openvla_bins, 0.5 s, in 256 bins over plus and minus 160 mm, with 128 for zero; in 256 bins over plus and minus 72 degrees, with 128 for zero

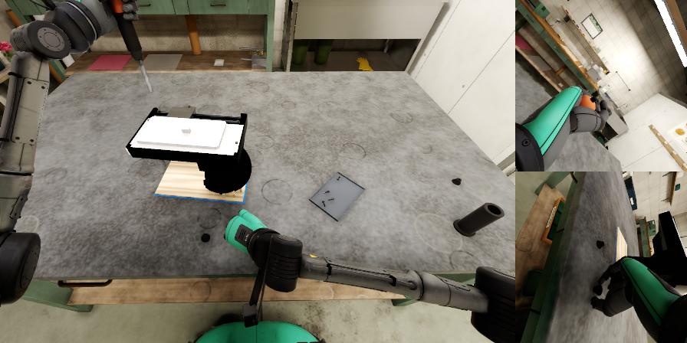R -20 159 539, 21 24 95, -90 -34 28, 17, tips 15 24 124, 15 68 125, 6 43 72, -10 40 64, -21 39 58. L -216 -362 421, 86 -44 27, 52 70 -49, 0, tips 36 -64 103, 20 -36 70, 6 -35 69, -9 -32 64, -22 -32 59. Base. Camera 531, 0 -64 -77

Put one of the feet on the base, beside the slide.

128 124 124 128 128 128 55 128 128 128 128 129 128 128 128 129 128 128 129 128 128 129 128 128 128 128 128 128 0 128 128 128 128 128 128 127 128 128 128 128 128 128 128 128 128 128 128
